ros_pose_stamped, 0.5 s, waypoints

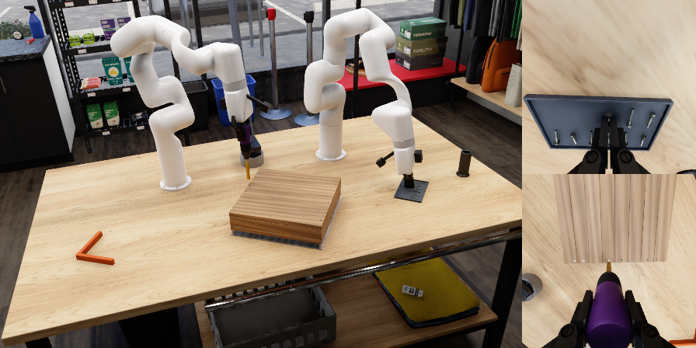R 332 -92 301, 6 9 -99, 81 -58 0, 36. L 413 493 31, 13 16 -98, -78 63 0, 2. Camera 1753 -376 946, -85 20 -49, 26 96 -6
right_pose: {position: {x: 0.3325, y: -0.0916, z: 0.3008}, orientation: {x: -0.888, y: -0.456, z: -0.049, w: 0.024}}
right_gripper: {position: 0.0362}
left_pose: {position: {x: 0.4129, y: 0.4933, z: 0.0306}, orientation: {x: -0.427, y: 0.898, z: 0.043, w: 0.094}}
left_gripper: {position: 0.0019}

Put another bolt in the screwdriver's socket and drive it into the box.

right_pose: {position: {x: 0.3516, y: -0.0786, z: 0.3084}, orientation: {x: -0.896, y: -0.439, z: -0.058, w: 0.039}}
right_gripper: {position: 0.0000}
left_pose: {position: {x: 0.4157, y: 0.4860, z: 0.0521}, orientation: {x: -0.432, y: 0.897, z: 0.035, w: 0.087}}
left_gripper: {position: 0.0000}
